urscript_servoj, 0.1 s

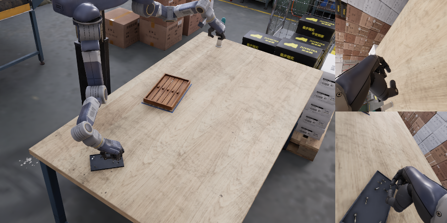R joints 41 29 18 65 29 -103 -102, 408 -442 29, 2 2 -100, 64 77 3, 4, tips 17 33 107, 18 61 108, 6 44 74, -10 40 66, -21 39 59. L joints 85 67 -67 106 40 -94 9, 416 497 279, -19 37 -91, -97 -24 11, 13, tips 18 -27 106, 17 -67 107, 7 -43 74, -10 -40 66, -21 -39 59. Torso joints 609. Base. Camera 1098 -1188 1115, -39 68 -62, 84 54 7
servoj([0.7206, 0.5114, 0.3098, 1.1309, 0.5135, -1.8007, -1.7824]) # right
rq_move(245) # right
set_thumb([0.017, 0.033, 0.107]) # right
set_index([0.018, 0.061, 0.108]) # right
set_middle([0.006, 0.044, 0.074]) # right
set_ring([-0.010, 0.040, 0.066]) # right
set_little([-0.021, 0.039, 0.059]) # right
servoj([1.4760, 1.1684, -1.1729, 1.8571, 0.7064, -1.6418, 0.1507]) # left
rq_move(221) # left
set_thumb([0.018, -0.027, 0.106]) # left
set_index([0.017, -0.067, 0.107]) # left
set_middle([0.007, -0.043, 0.074]) # left
set_ring([-0.010, -0.040, 0.066]) # left
set_little([-0.021, -0.039, 0.059]) # left
set_torso([0.609])
set_base([0.000, 0.000, 0.0000])

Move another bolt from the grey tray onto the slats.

servoj([0.7263, 0.5137, 0.3025, 1.0785, 0.5077, -1.7677, -1.8197]) # right
set_thumb([0.017, 0.033, 0.106]) # right
set_index([0.018, 0.060, 0.107]) # right
set_little([-0.021, 0.039, 0.060]) # right
set_thumb([0.018, -0.027, 0.107]) # left
set_middle([0.007, -0.043, 0.075]) # left
set_ring([-0.010, -0.040, 0.065]) # left
set_base([0.000, 0.000, -0.0001])
